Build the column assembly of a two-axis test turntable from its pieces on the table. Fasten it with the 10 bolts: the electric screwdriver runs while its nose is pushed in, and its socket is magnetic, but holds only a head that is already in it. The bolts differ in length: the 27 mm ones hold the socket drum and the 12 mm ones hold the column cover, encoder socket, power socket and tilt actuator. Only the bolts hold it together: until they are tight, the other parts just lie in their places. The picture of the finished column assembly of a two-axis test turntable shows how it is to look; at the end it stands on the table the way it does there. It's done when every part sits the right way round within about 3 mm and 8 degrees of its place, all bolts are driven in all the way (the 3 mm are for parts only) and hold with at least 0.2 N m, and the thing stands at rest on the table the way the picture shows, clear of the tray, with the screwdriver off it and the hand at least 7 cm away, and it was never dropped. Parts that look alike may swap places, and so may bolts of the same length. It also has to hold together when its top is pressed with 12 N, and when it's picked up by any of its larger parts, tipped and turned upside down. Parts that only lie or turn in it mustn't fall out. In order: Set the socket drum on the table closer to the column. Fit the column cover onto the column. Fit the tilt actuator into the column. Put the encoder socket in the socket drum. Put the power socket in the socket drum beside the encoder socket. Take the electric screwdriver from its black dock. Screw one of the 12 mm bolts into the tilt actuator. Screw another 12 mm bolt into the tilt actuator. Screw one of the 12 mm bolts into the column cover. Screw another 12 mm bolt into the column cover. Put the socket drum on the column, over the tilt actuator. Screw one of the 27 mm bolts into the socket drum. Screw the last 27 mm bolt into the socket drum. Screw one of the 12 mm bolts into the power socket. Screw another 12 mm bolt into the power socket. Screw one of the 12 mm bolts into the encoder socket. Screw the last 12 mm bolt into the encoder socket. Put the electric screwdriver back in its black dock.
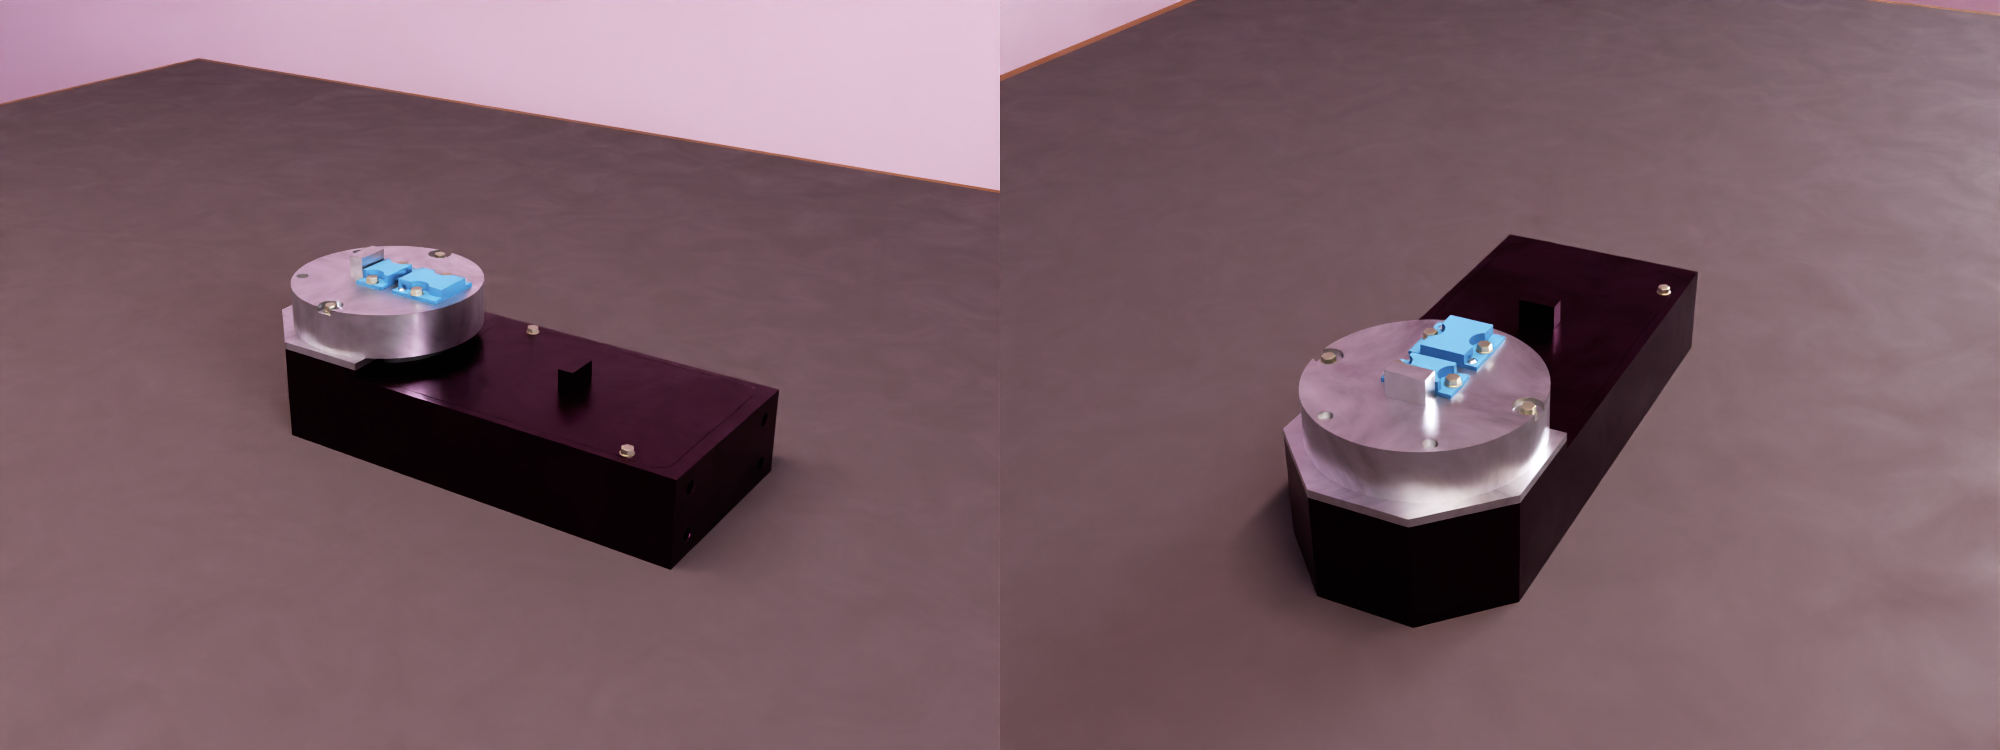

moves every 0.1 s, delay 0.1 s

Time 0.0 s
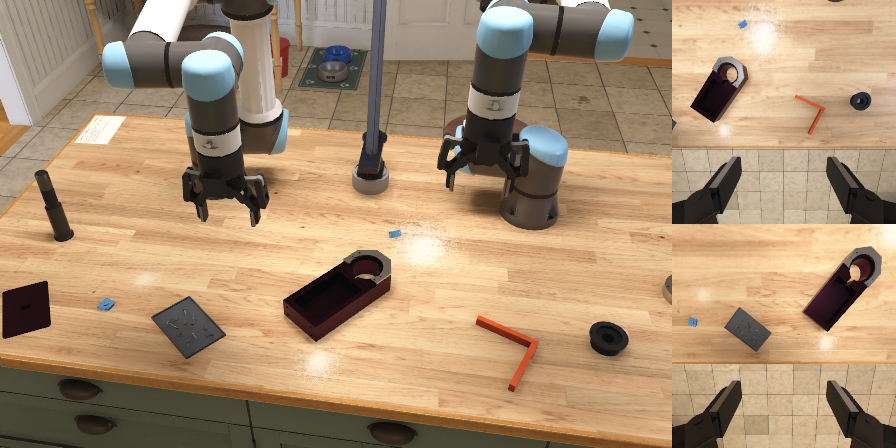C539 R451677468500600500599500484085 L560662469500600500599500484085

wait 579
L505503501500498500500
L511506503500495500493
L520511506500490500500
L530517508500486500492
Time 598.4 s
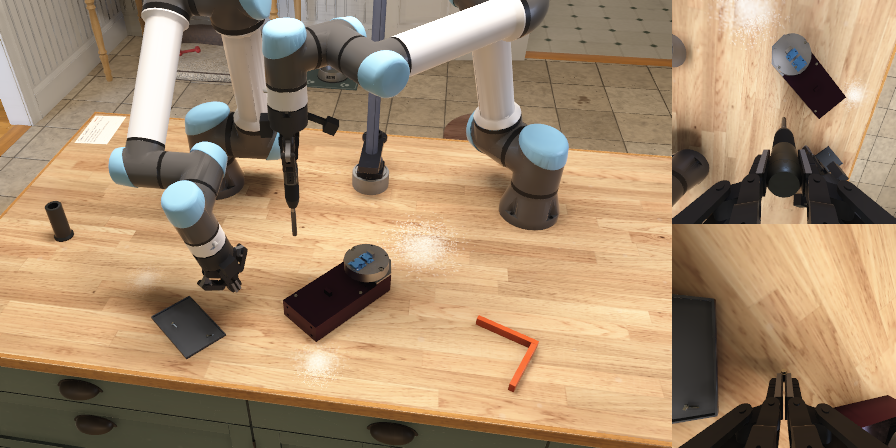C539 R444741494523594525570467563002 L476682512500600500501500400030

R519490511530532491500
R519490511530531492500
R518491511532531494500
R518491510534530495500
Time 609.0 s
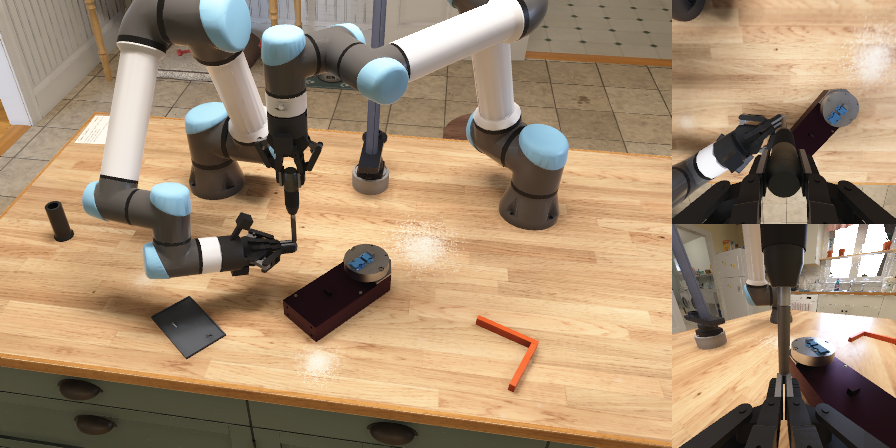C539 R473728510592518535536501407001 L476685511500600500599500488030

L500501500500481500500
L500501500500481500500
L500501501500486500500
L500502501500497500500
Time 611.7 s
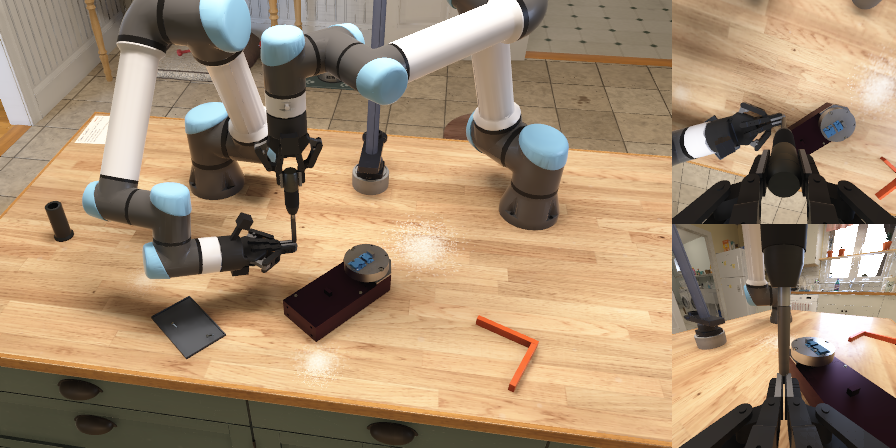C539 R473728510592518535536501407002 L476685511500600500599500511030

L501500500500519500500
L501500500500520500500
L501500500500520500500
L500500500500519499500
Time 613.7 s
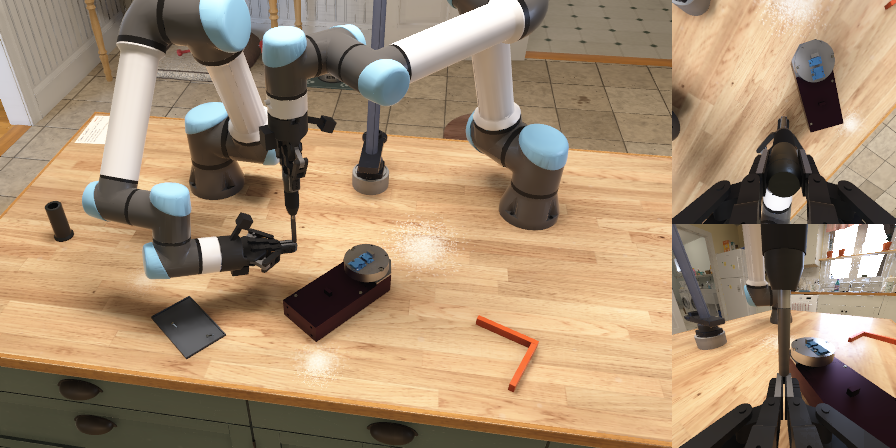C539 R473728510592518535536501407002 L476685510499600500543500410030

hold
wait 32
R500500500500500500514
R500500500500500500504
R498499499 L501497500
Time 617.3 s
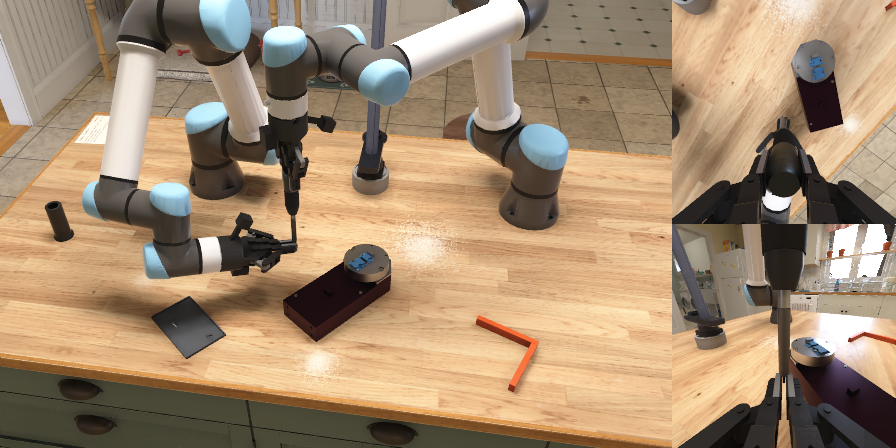C539 R473728510592518535536501407019 L476685511499600500544500410030

R492498496499500500500 L501492500
R485500493491496499500 L508491498500497500500
R478504491475490497500 L521497494500493500500
R474506489462484496500 L534502490500489500500
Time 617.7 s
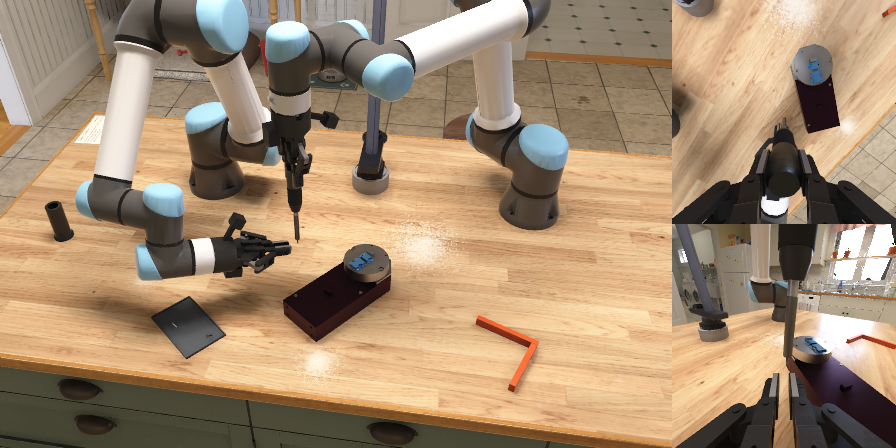C539 R468728508591521537540490409010 L479683510499600500547500412030

R472507488456479496500 L543503488500486500500
R475508488455476496500 L546503487500485500500
R477509487455474496500 L547504487500484499500
R477510487456472496500 L543505488499485499500
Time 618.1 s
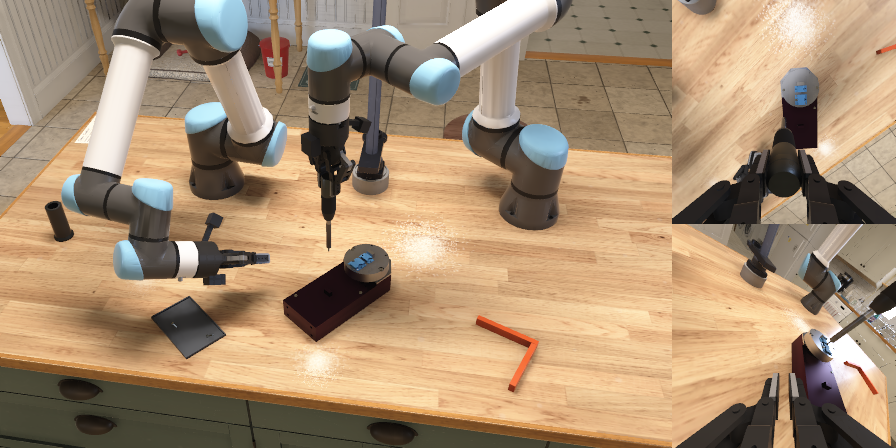C539 R458731503581539543558442443010 L495685505499600500562501422030

R476510487457470497500 L537507490499487499500
R475510487459468498500 L527508492500491499500
R474509487461467499500 L514509496500495499500
R472509486462465500500 L505508499
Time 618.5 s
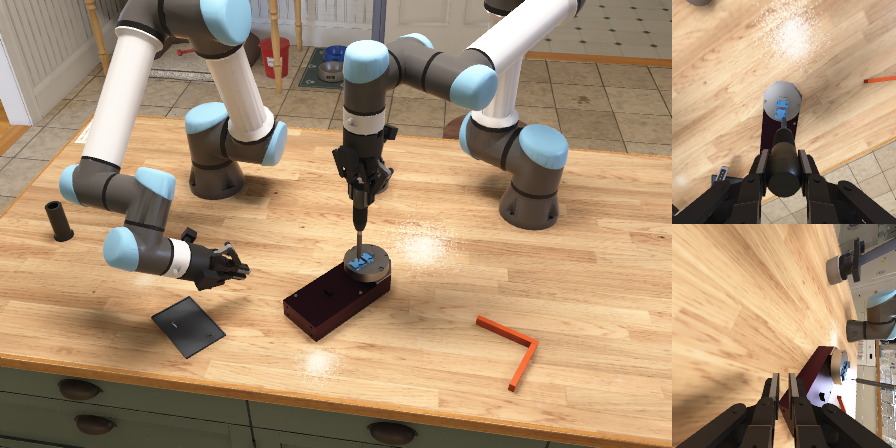C539 R445736496562566542561425527010 L512689500499600500577500436030

R473508486465463501500
R473509487467462503500
R472510486469461505500
R472510485471459507500 L500500500
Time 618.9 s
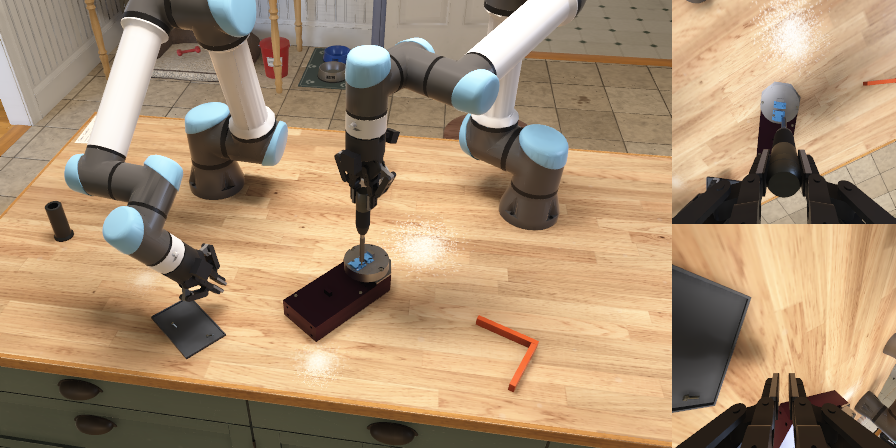C539 R433740490541586532527456585010 L512690500500600499577500436030

R471509485473459509500
R471509487476460510500
R471509486478459512500
R476506488482465513500
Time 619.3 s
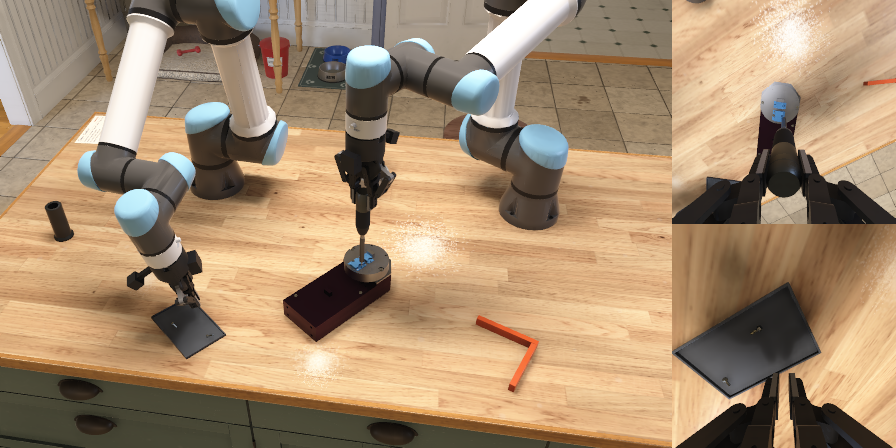C539 R420744484515598513471492595010 L512690500500600499577500436030

R483504492488475510500
R490502495493485507500
hold
hold
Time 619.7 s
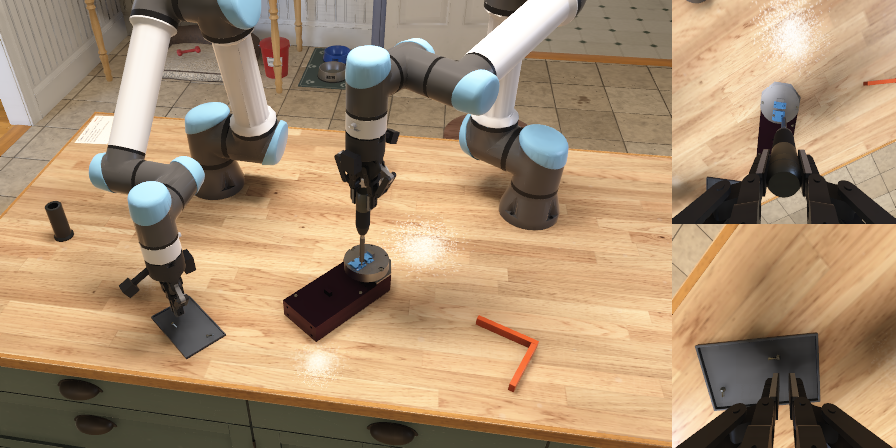C539 R414746480501600500442500582010 L512690500500600499577500436030

R500501500
hold
hold
hold
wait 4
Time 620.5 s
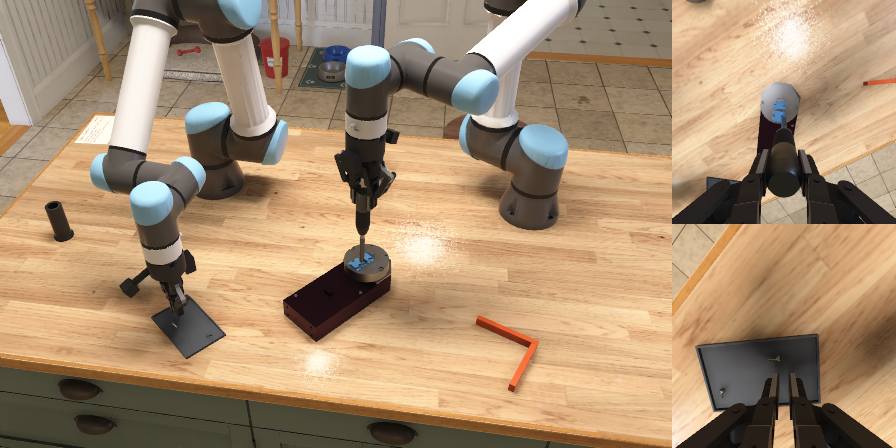C539 R414746480500600500442500582010 L512690500500600499577500436030

hold
hold
hold
hold
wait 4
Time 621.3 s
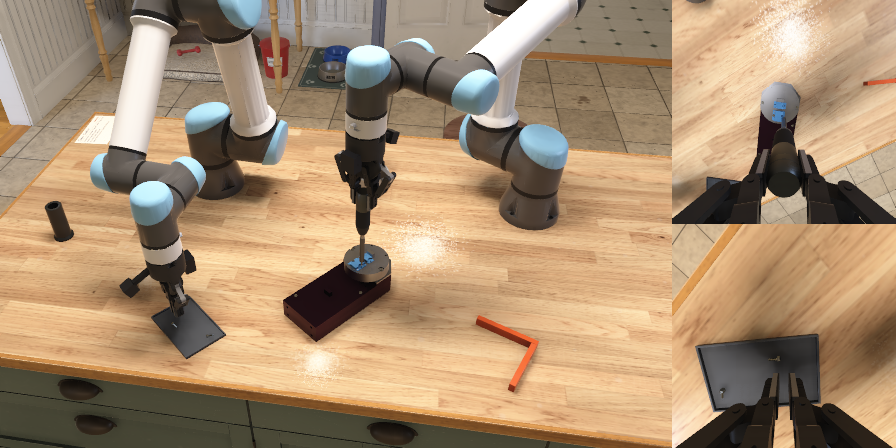C539 R414746480500600500442500582010 L512690500500600499577500436030

hold
hold
hold
hold
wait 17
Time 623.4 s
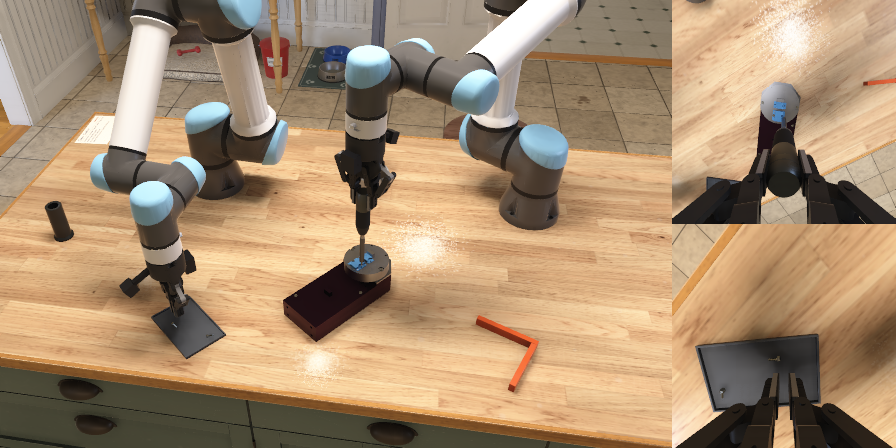C539 R414746480500600500442500582010 L512690500500600499577500436030

hold
hold
hold
hold
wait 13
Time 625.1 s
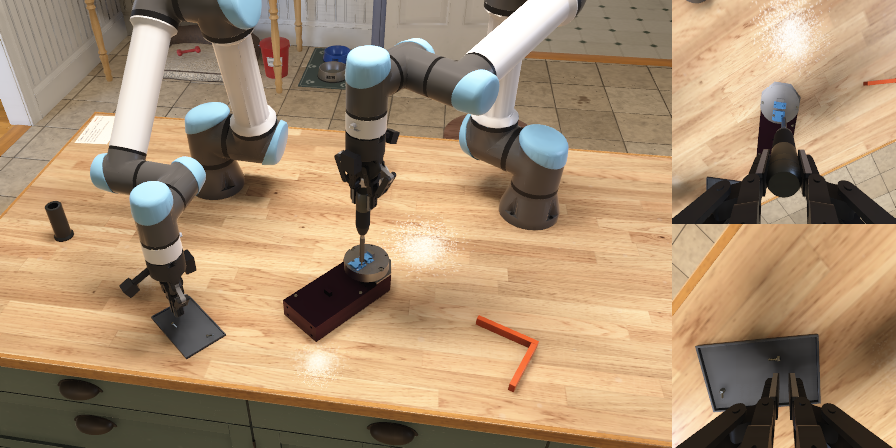C539 R414746480500600500442500582010 L512690500500600499577500436030

hold
hold
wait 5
R500501499500506500500 L500501500
R501501498500515500500 L499503501
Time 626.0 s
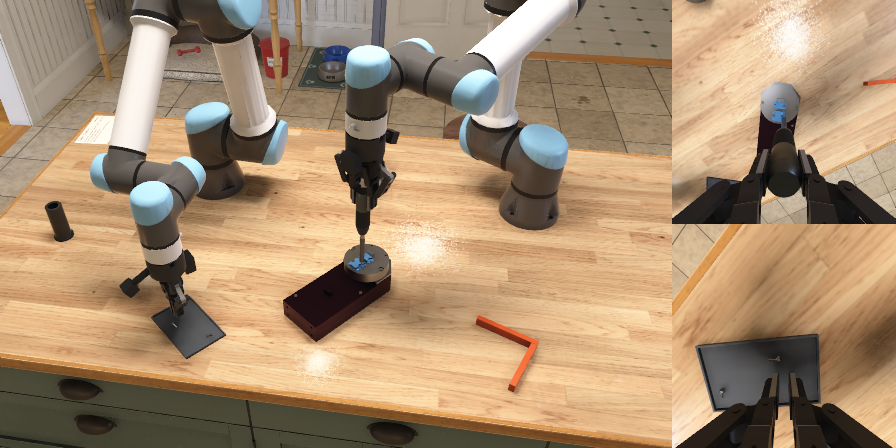C539 R414746480500600500443500582010 L512690500500600499577500436030

R501503496500526500500 L499503501
R500504494500536500500 L500502501
R499505493500542500500 L500502500
R499504492500542500500 L500501500
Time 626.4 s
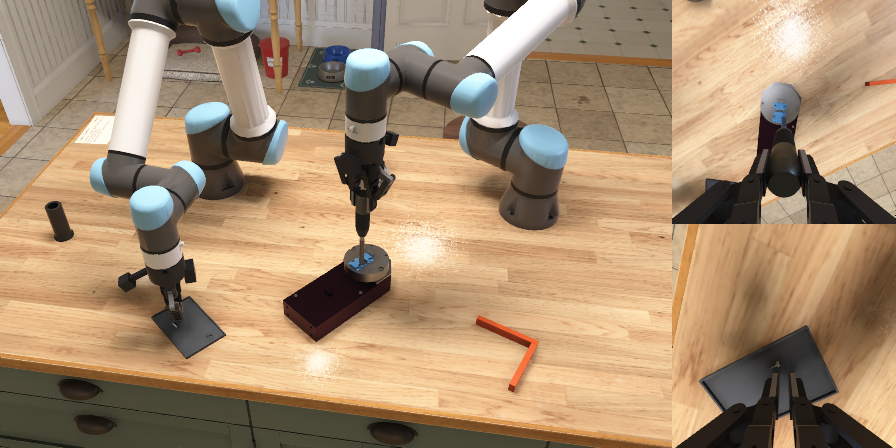C539 R414747478500600500485500599010 L512692501500600499577500436030

R500504493500543500500
R501504494500541500500 L500499499
R500504495500531500500
R500504496500520500500 L501500500
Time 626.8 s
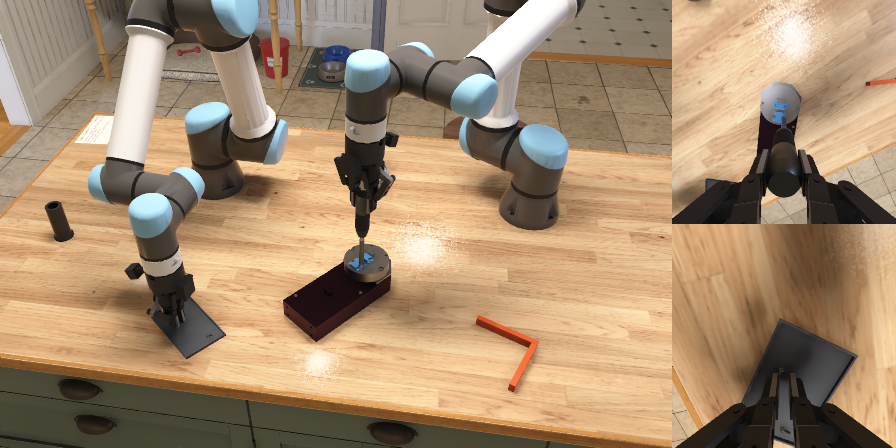C539 R414749475500600500545500589010 L512692501500600499577500436030

R500504498499510500500 L501500501
R500505499499503500500 L500499502
L498499501
R499501500500500500490 L498500499
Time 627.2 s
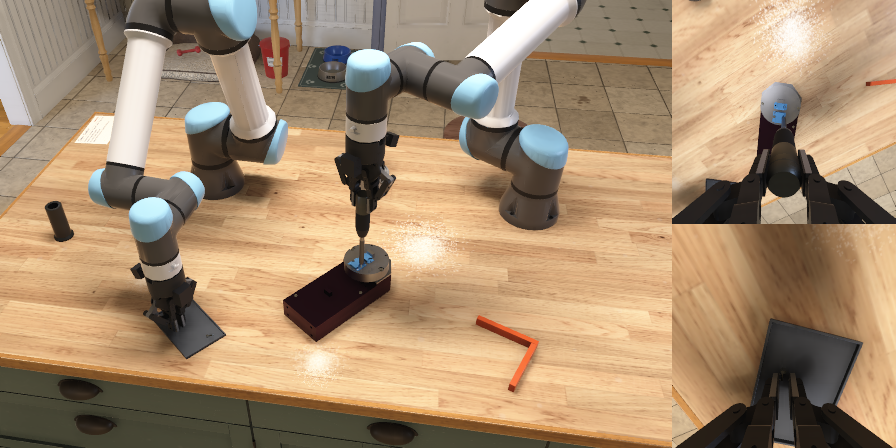C539 R414751475500600500557500582010 L512692501500600499577500436030

L499501498
L501500498
L502499500
R501501500 L502499502
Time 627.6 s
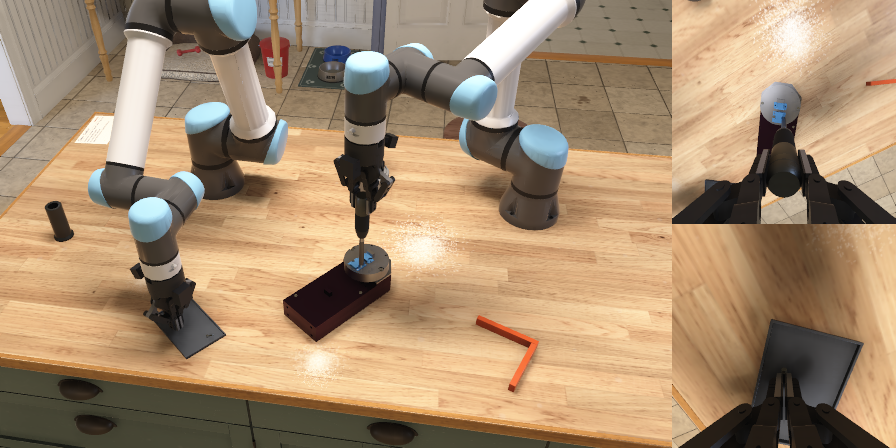C539 R413751474500600500557500582002 L512693500500600500577500436030

L500499502
L498499502
R500496501 L498499500
R500492502 L499500498
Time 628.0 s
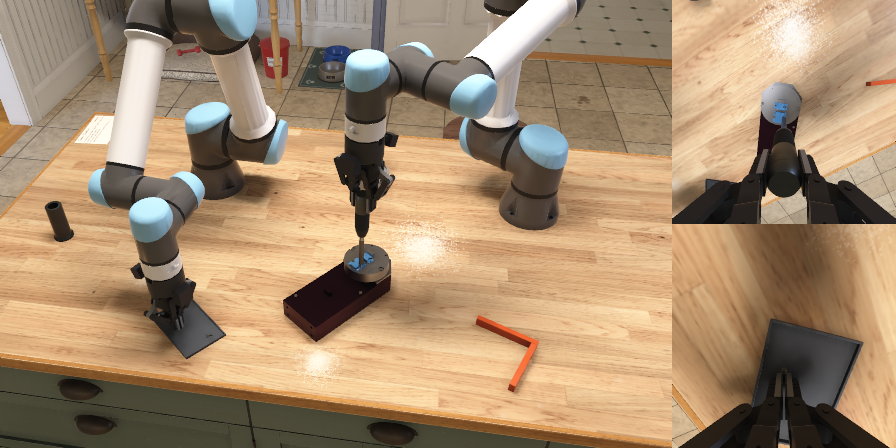C539 R414751475500600500557500582002 L512693501500600499577499436030

R500489501
R500489501 L501499500
R500492500 L501499501
L501500501
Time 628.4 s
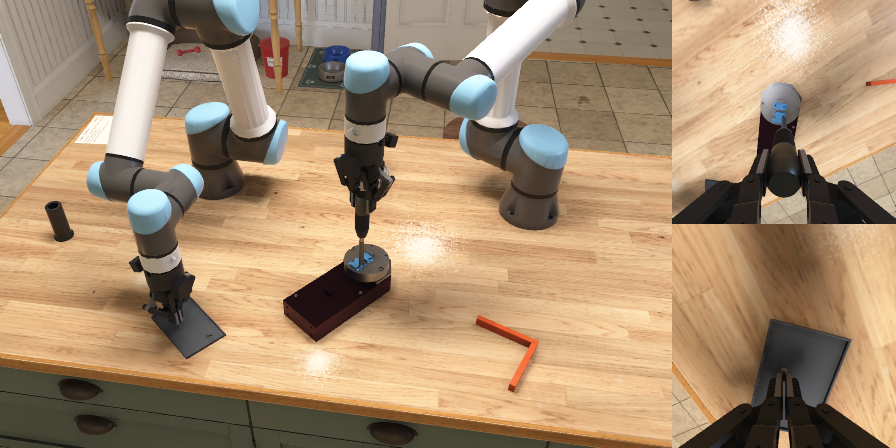C539 R414746475500600499557500582002 L512693501500600499577500436030

hold
L500500500
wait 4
R501497501501501499500 L500500500
R503493502502503498500 L500502500
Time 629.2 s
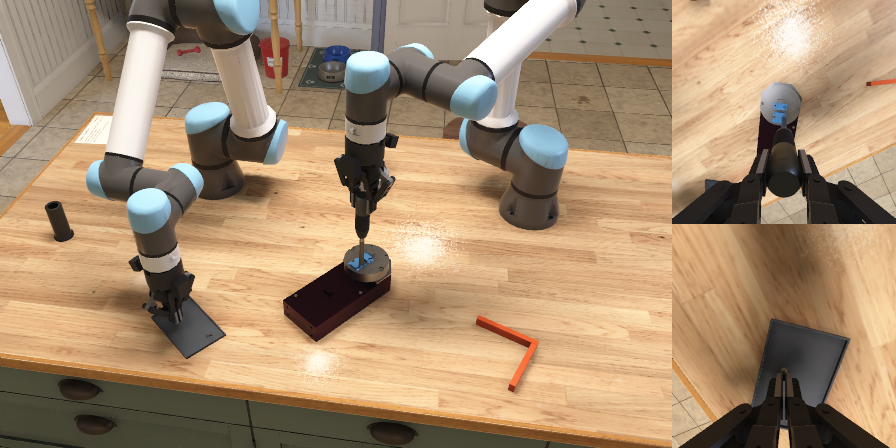C539 R414746475500600500557500582002 L512693501500600499577500436030

R510490505506509494500 L500503500
R522490513513517488500 L500504499
R530490517519524485500 L500504499
R534490519523528483500 L500505499
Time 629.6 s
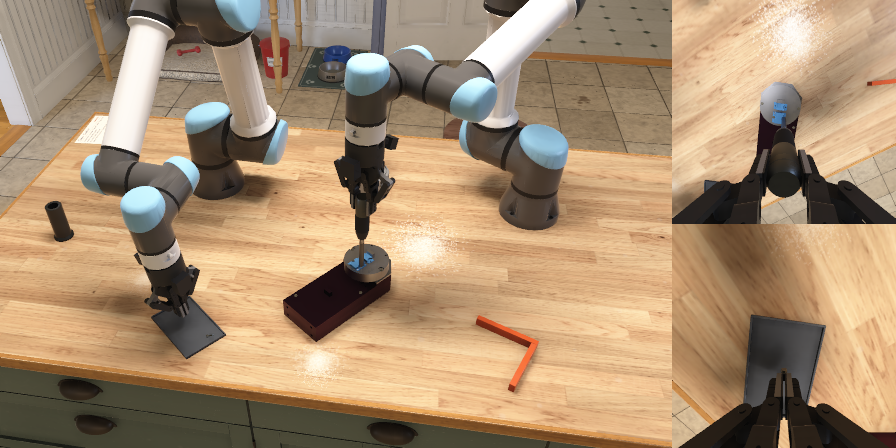C539 R419743478510599509568487573002 L512694501500600499577500436030

R535490520525530484500 L500505500
R534489520527530485500
R532489519529529487500
R532491519531529489500 L500504500
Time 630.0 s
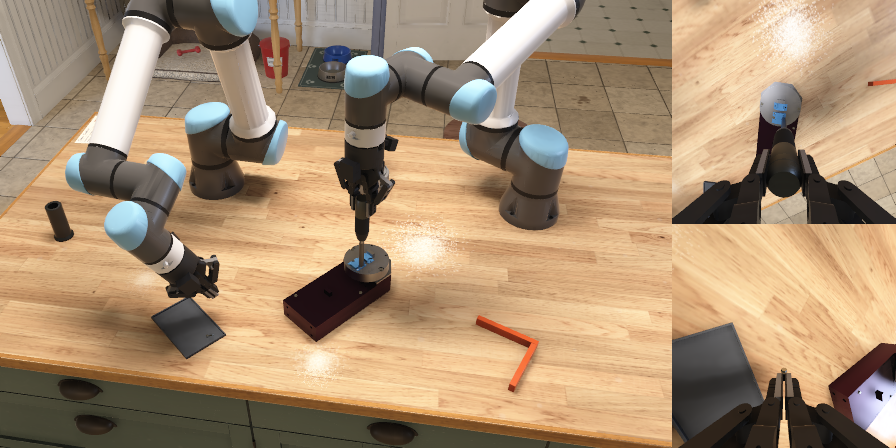C539 R434738487540586531584452526002 L512695501500600500577500436030

R533492519532528490500
R533492519534528491500
R531491517535527493500
R530491517537526494500 L500504500
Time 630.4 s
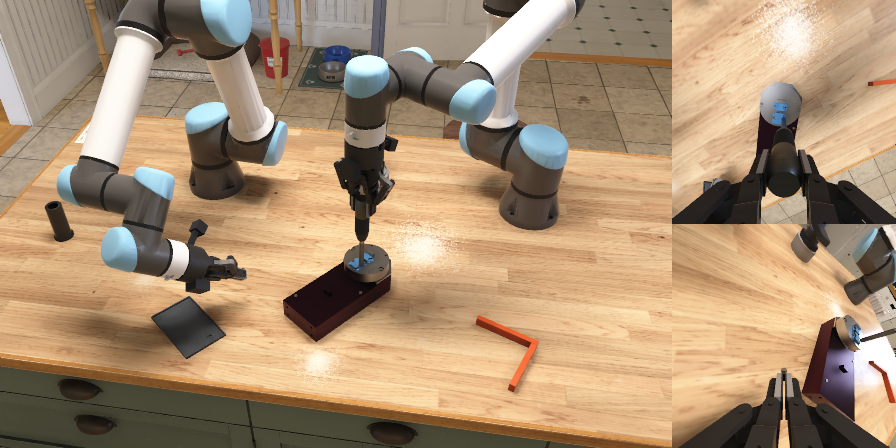C539 R448734495566561543575443465002 L512695501500600499577500436030

R531491517539525495500
R533490517540523496500 L500504500
R532491517536520496500
R529493516528515497500 L500504500
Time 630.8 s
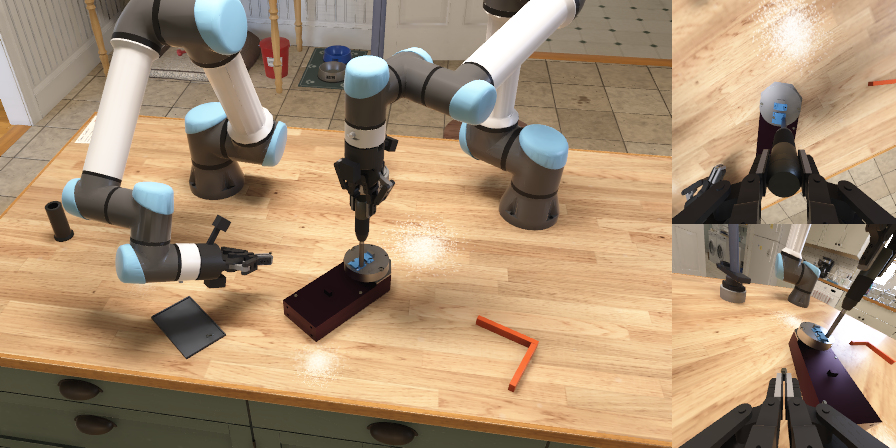C539 R462730503585532542550475417002 L512695501500600499577500436030

R524496512518509498500
R517499507508504499500
R511500504503502500500
R504500502 L499504500
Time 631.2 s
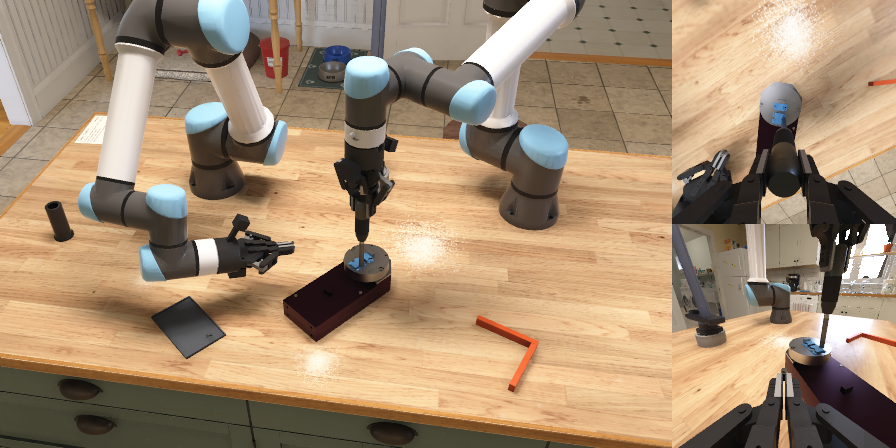C539 R472728508592518536536500407002 L512695501500600499577500436030

hold
hold
hold
hold
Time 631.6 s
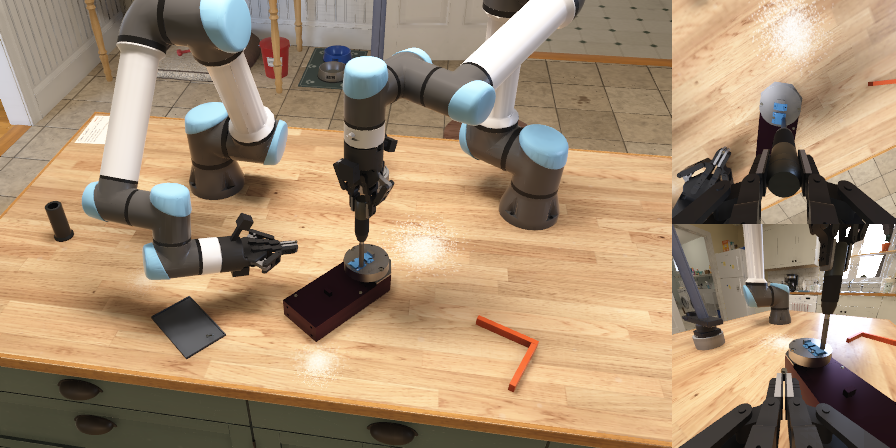C539 R473728509592518535535500407002 L512695501500600499577499436030

L500504501
hold
hold
L500504500
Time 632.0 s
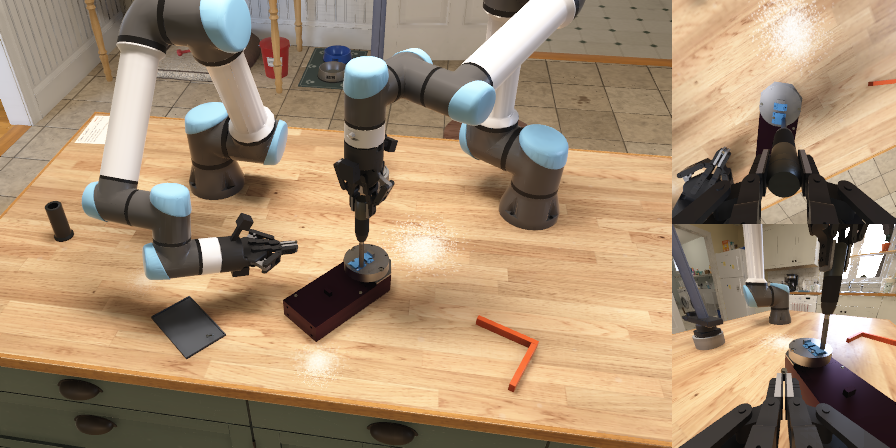C539 R473728509592518535536500407002 L512695501500600499577499436030

hold
hold
hold
hold
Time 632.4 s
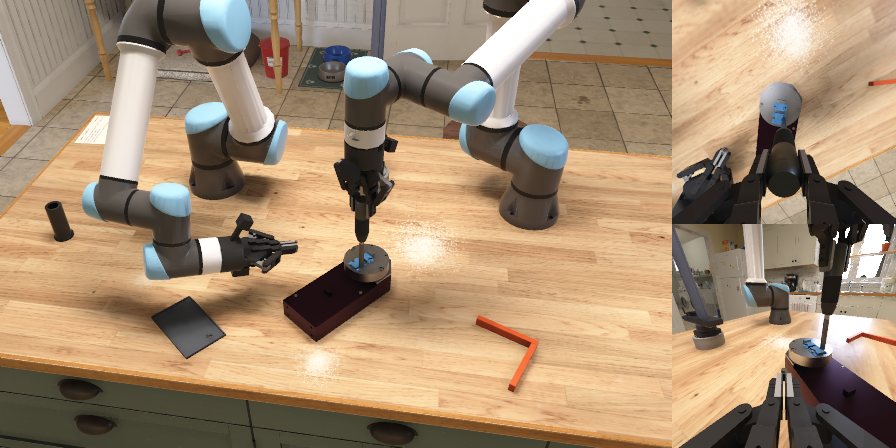C539 R473728509592518535536500407002 L512696501500600499577499436030

L500504500
hold
hold
hold
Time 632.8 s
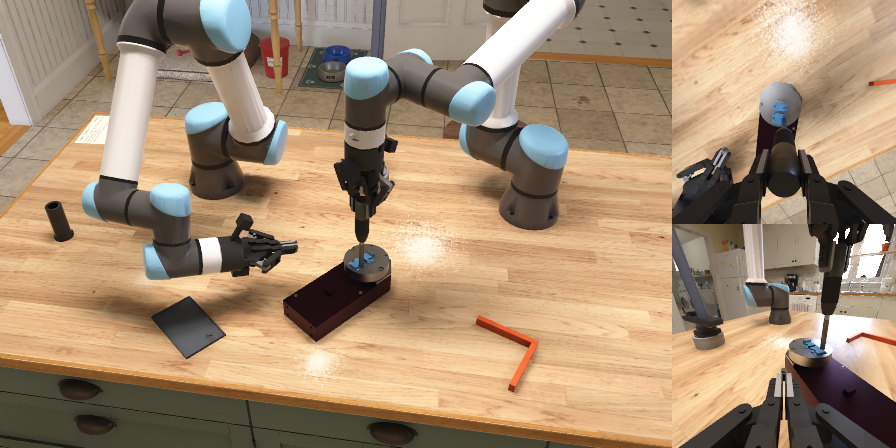C539 R473728509592518535536500407002 L512696501500600499577499436030

L500504500
hold
hold
hold
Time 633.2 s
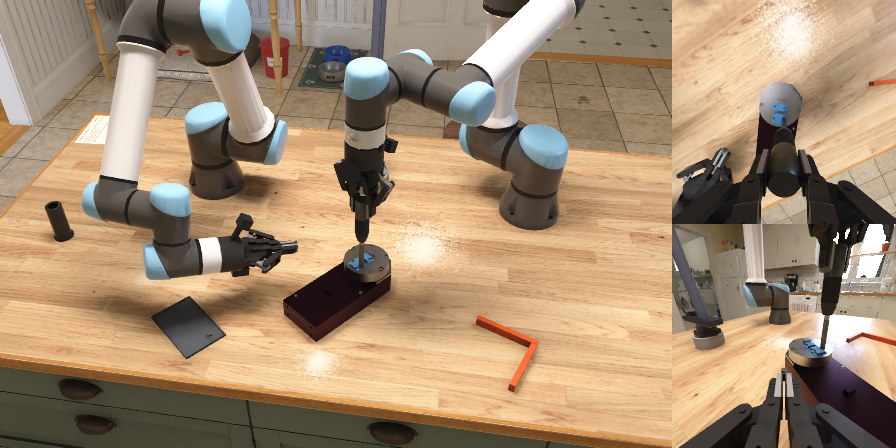C539 R473728509592518535536500407002 L512696501500600499577500436030

hold
hold
hold
hold
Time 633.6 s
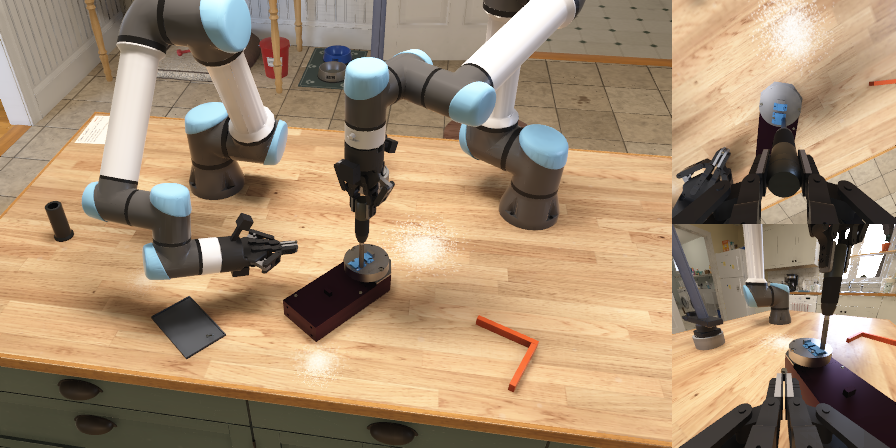C539 R473728509592518535536500407002 L512696501500600499577500436030

hold
hold
hold
hold
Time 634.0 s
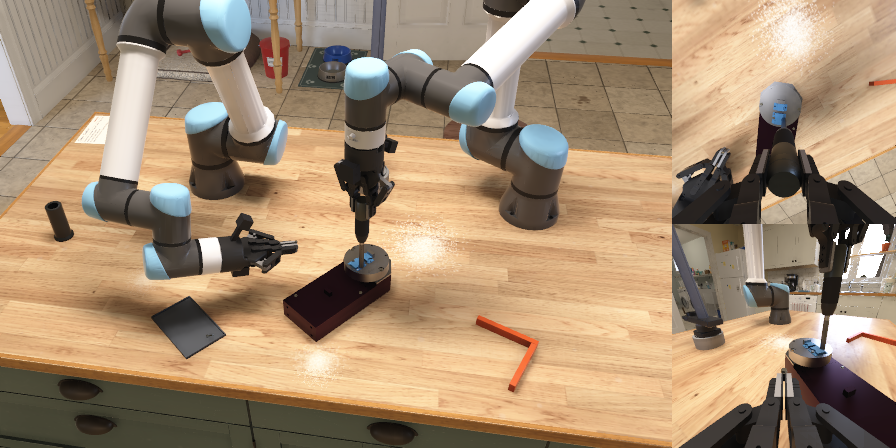C539 R473728509592518535536500407002 L512696501500600499577500436030

hold
hold
hold
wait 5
L500501500
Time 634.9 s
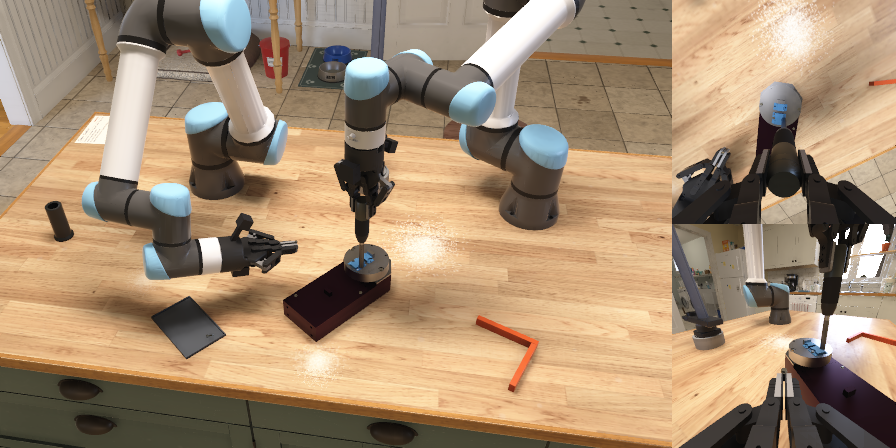C539 R473728509592518535536500407002 L512696501500600499577500436030

L501495500
L499490500500501500500
L495487501500503500500
L486485504500509500500
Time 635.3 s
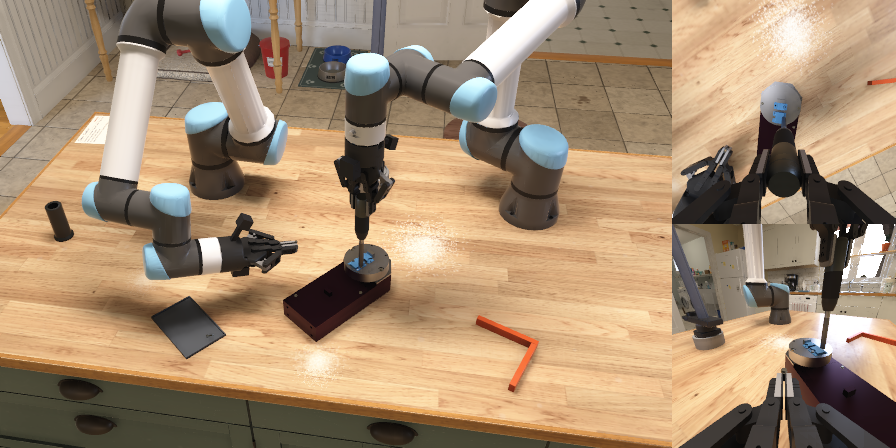C539 R473728509592518535535500407002 L511693501500600499576500435030

L473486507500517500500
L465487511500523500500
L461486513500526500500
L460485513500528500500
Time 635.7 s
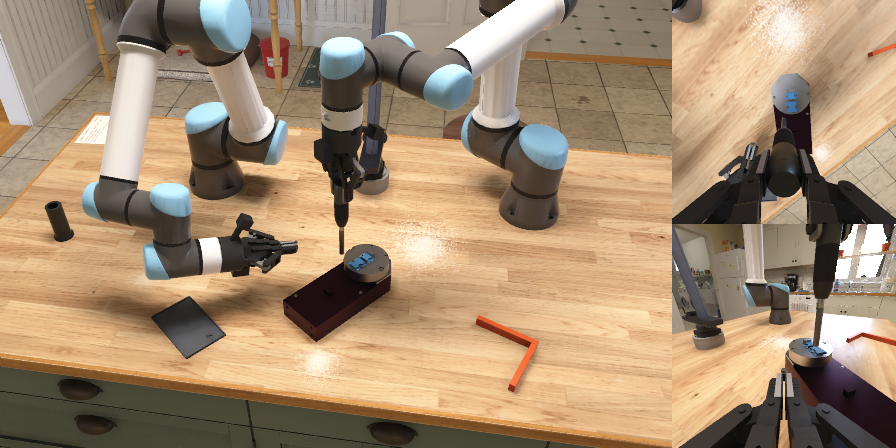C539 R473728508592518535536500407002 L499687505500600499555499417030

R500500500 L460485514501529500500
L463487513501527501500
L467489511500524501500
L473495509500519501500
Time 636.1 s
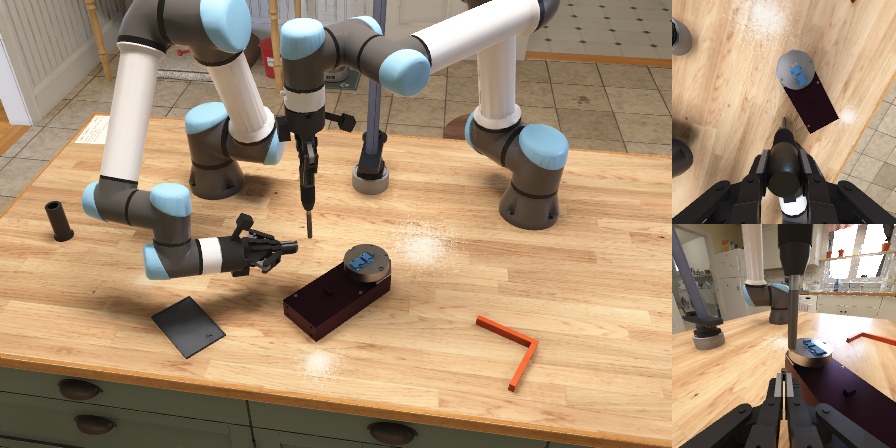C539 R473728509592518535536500407002 L482681510500600500516500401030

L484503505500510501500
L493506502501504500500
L498503501
hold
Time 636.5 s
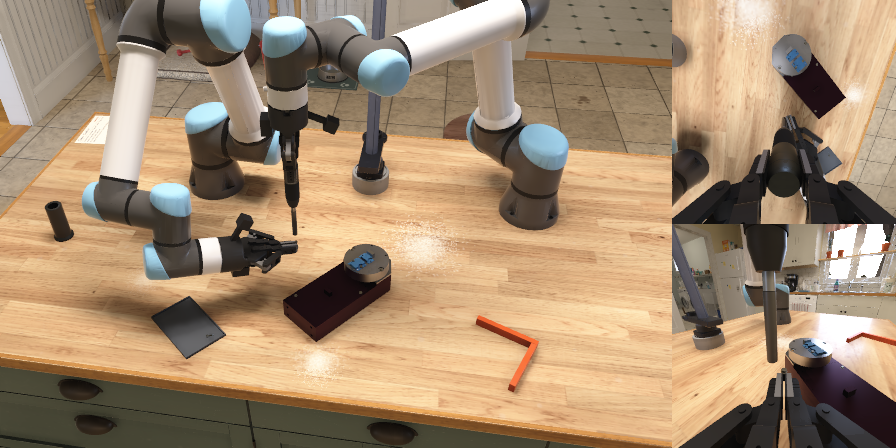C539 R473728509592518535535500407002 L476682513500600500501500400030

L500499500500500501500
hold
hold
hold
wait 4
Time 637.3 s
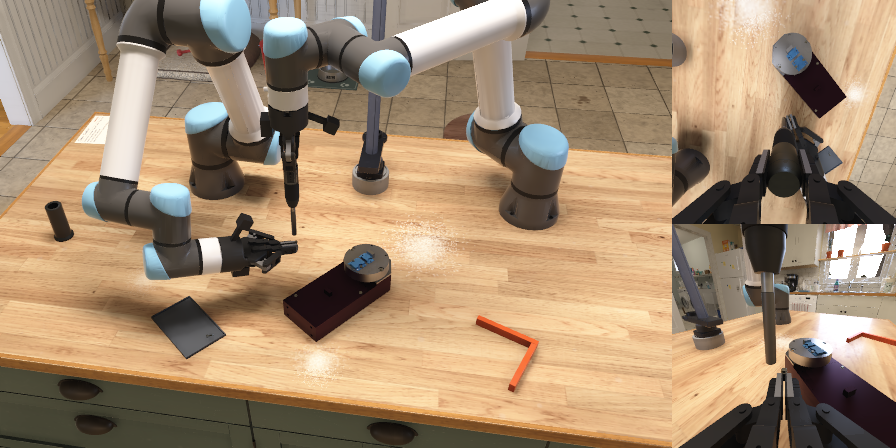C539 R473728508592518535536500407002 L476682513499600500501500400030

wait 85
L500500498
L501502493
L501503492
L501504494
L501503496
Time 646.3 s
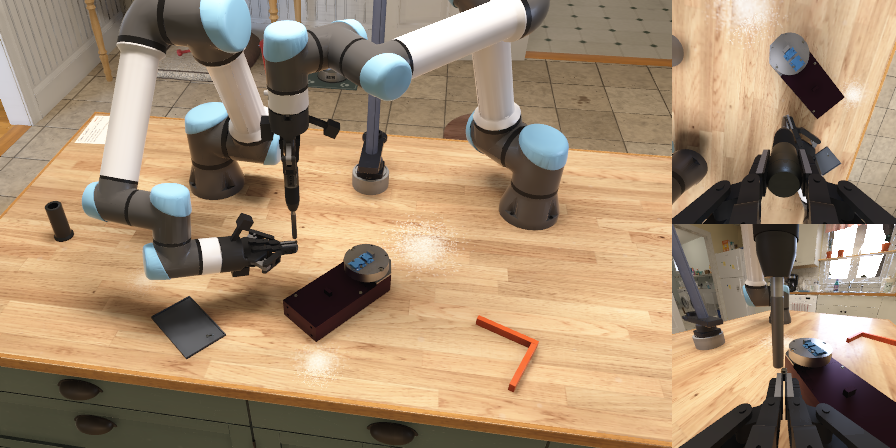C539 R473728509592518535536500407002 L476683510499600500501500400030

L502502498
L501501500
L501500500
hold
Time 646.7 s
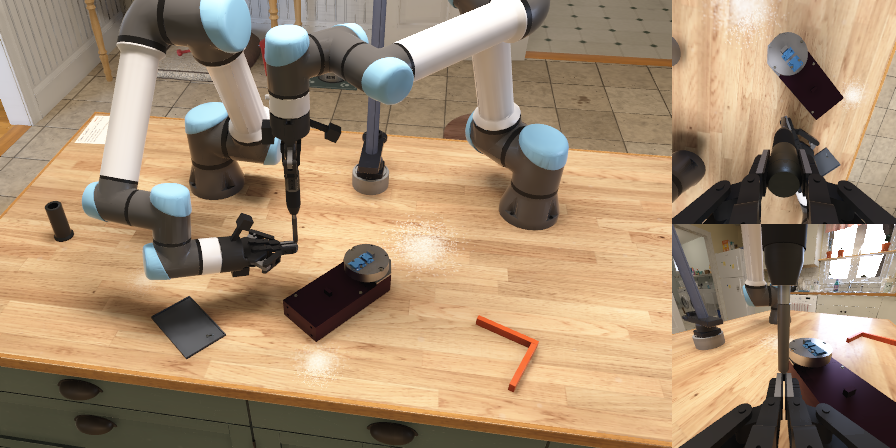C539 R473728508592518535536500407002 L477684509499600500501500400030

L501500500
L500501500
hold
L499500500500496500500
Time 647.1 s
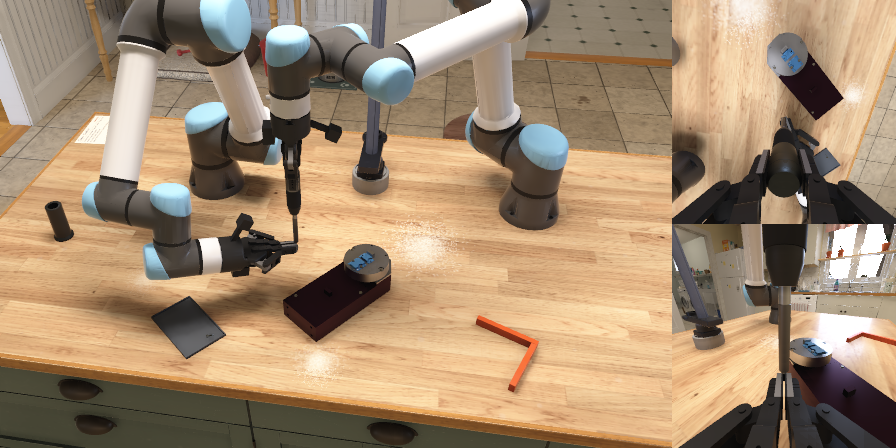C539 R473728508592518535536500407002 L477684509499600500501500400030

L499500500500488500500
L499501500500482500500
L500501500500481500500
L501501500500481500500
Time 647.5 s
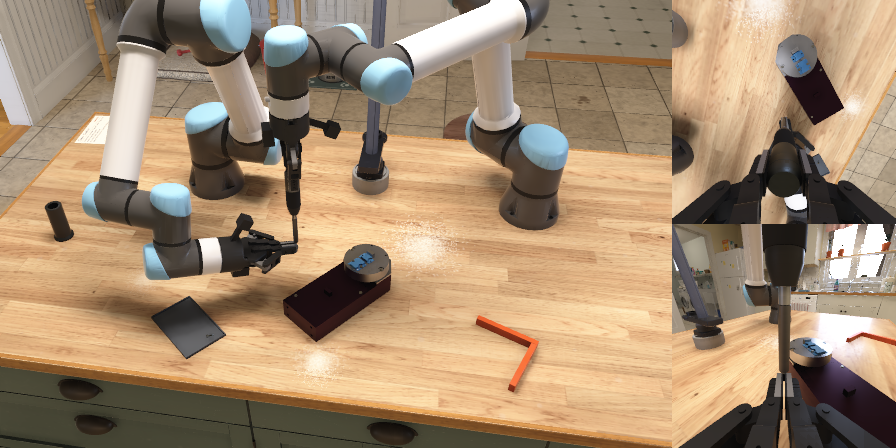C539 R473728508592518535536500407002 L477684509500600500521500402030

L501499500500481500500
L501499500500481500500
L501499501500481500500
L500499501500481500500
